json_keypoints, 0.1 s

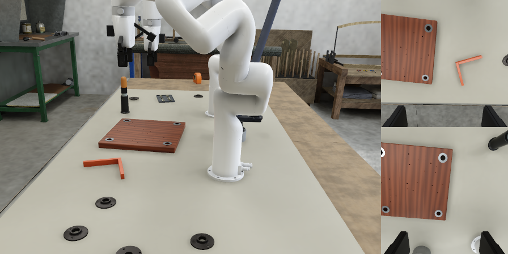R 370 -131 308, 1 0 -100, -1 -100 0, 84. L 418 210 363, 0 0 -100, -2 100 0, 89. Camera 164 1414 565, 2 -94 -34, -100 -3 2
{"right": {"points": [369.6, -131.0, 428.2, 371.0, -78.6, 308.3, 369.6, -182.9, 308.1]}, "left": {"points": [417.8, 210.0, 483.4, 417.0, 264.1, 363.3, 418.6, 155.5, 363.5]}}

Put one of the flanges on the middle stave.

{"right": {"points": [371.2, -157.2, 419.2, 374.3, -124.9, 299.2, 369.5, -189.1, 299.1]}, "left": {"points": [429.9, 233.0, 472.4, 427.6, 267.1, 352.3, 432.3, 198.3, 352.5]}}
